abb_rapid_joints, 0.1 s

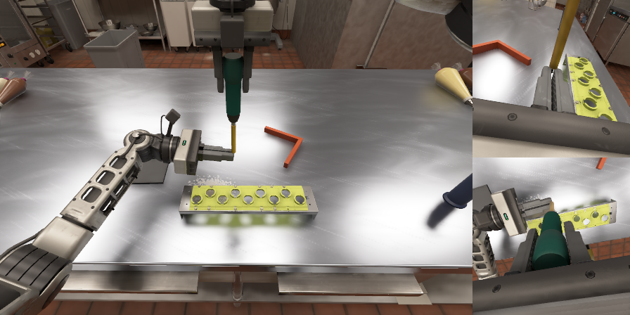R joints 110 7 -90 68 -75 98 -118, 486 6 275, 5 0 -100, 0 -100 0, 34. L joints 32 20 -27 77 -71 72 -78, 486 18 96, 0 -99 -13, -100 0 0, 3. Torso joints 335. Base. Head 0 45. Camera 122 0 451, 71 0 -71, 0 -100 0
T_ROB_R: MoveAbsJ [109.8,6.8,-89.6,68.0,-74.8,98.3,-117.5], vmax, fine, tool0;
T_ROB_R: g_MoveTo 34.4;
T_ROB_L: MoveAbsJ [31.6,19.7,-26.6,77.3,-71.2,71.8,-77.9], vmax, fine, tool0;
T_ROB_L: g_MoveTo 2.9;
Set_torso [334.9];
Set_base [0.0,0.0,0.0];
Set_head [0.1,44.9];

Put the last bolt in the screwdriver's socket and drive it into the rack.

T_ROB_R: MoveAbsJ [109.6,6.8,-89.8,68.3,-74.8,98.1,-117.4], vmax, fine, tool0;
T_ROB_R: g_MoveTo 24.6;
T_ROB_L: MoveAbsJ [31.6,19.7,-26.5,77.4,-70.8,71.8,-77.8], vmax, fine, tool0;
T_ROB_L: g_MoveTo 4.4;
Set_base [0.1,0.0,0.0];
